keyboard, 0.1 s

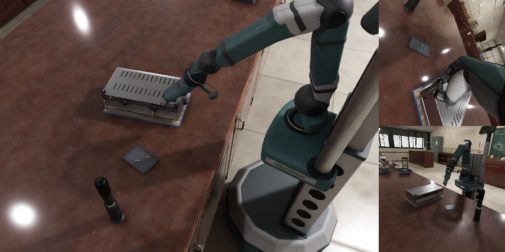R -60 820 760, -7 97 24, -96 0 -27, 3, tips 18 32 107, 18 59 108, 6 43 70. Base. Camera 944, -1 78 63, 100 1 0

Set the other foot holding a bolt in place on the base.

> w7 e1 x1
